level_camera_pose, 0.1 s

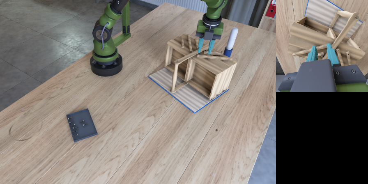R 283 550 834, 3 100 8, -96 0 28, 30. Camera 1533, 0 69 72, 100 -1 0
R571637459503600508404500528030

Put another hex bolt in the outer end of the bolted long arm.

R565638448505599515406500534030
